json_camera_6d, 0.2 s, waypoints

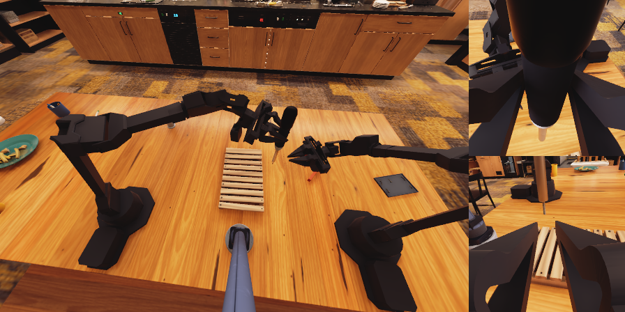R 208 9 572, -98 20 1, -16 -79 60, 14. L 144 -58 453, 87 46 15, -31 77 -56, 29. Camera 659, 0 -59 -81
{"right": {"position": [0.208, 0.009, 0.572], "rotation": [-0.123, -0.584, -0.802, -0.157, -0.787, 0.597], "gripper": 0.014}, "left": {"position": [0.144, -0.058, 0.453], "rotation": [0.370, -0.439, -0.818, -0.315, 0.770, -0.556], "gripper": 0.029}}

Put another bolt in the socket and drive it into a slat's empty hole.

{"right": {"position": [0.207, -0.003, 0.557], "rotation": [-0.125, -0.582, -0.803, -0.158, -0.788, 0.596], "gripper": 0.014}, "left": {"position": [0.144, -0.058, 0.452], "rotation": [0.369, -0.441, -0.819, -0.314, 0.770, -0.556], "gripper": 0.024}}
